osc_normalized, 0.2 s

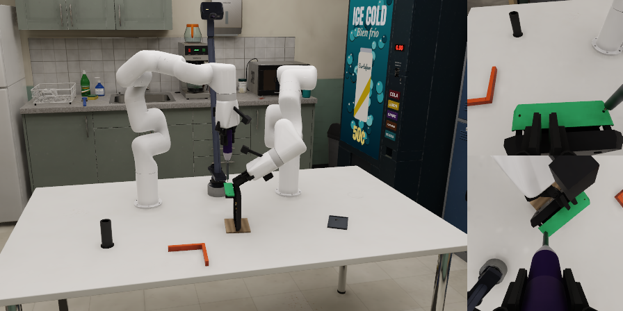R 312 -21 351, 0 2 -100, 65 -76 -1, 35. L 396 9 204, -16 -82 -54, -98 19 0, 8. Camera 1999 -380 785, -94 21 -28, 22 98 0

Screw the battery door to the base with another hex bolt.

[0.003, -0.001, -0.013, 0.000, 0.000, 0.000, 0.99, 0.000, 0.000, 0.000, 0.000, 0.000, 0.000, 0.80]
